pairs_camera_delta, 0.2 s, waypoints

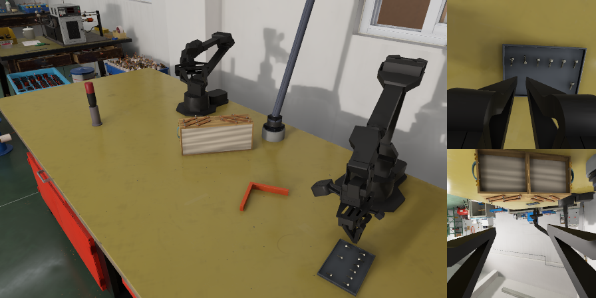R -111 -285 1367, 32 73 -60, 94 -15 32, 66. L 334 226 816, 9 92 39, -64 35 -68, 11. Camera 664, 1 -86 -50

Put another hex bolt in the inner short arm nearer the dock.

R: position x=+0 y=+0 z=+0 rotation rx=+0.0 ry=+0.0 rz=-0.1 | L: position x=+12 y=+18 z=-5 rotation rx=-0.6 ry=+0.3 rz=-2.2
